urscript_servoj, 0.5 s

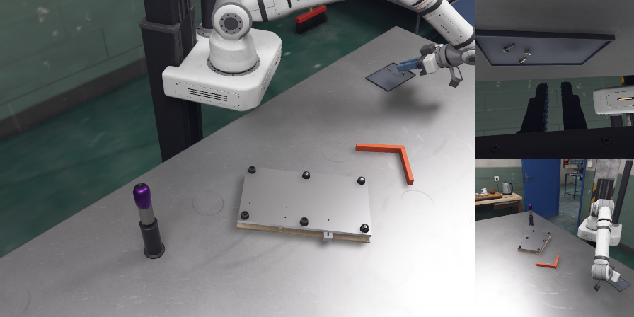R joints -12 66 62 25 102 24, 565 207 823, -78 26 -57, -31 -95 0, 13. Torso joints 455. Base. Camera 449 -1152 1651, -22 67 -71, 95 31 0
servoj([-0.2151, 1.1562, 1.0846, 0.4415, 1.7749, 0.4219])
rq_move(224)
set_torso([0.455])
set_base([0.000, 0.000, 0.0000])

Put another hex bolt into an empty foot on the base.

servoj([-0.2595, 1.2979, 0.9184, 0.4811, 1.8495, 0.4500])
set_base([0.000, 0.000, -0.0001])
